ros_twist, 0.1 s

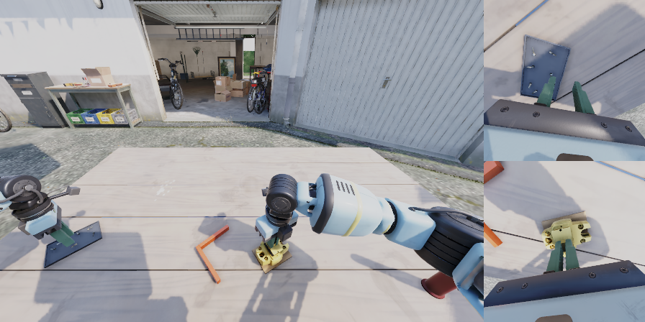R 479 -96 80, 0 0 -100, 48 -88 0, 7. L 498 558 71, -3 -10 -99, -70 -70 9, 34. Base. Camera 205 0 564, 83 0 -56, 0 -100 0

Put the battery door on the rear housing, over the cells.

right_twist: {linear: {x: 0.000, y: 0.000, z: 0.000}, angular: {x: 0.00, y: 0.00, z: 0.00}}
right_gripper: {position: 0.000}
left_twist: {linear: {x: 0.011, y: 0.079, z: -0.074}, angular: {x: 0.23, y: -0.08, z: -0.07}}
left_gripper: {position: 0.034}
cmd_vel: {linear: {x: 0.000, y: 0.000}, angular: {z: 0.00}}
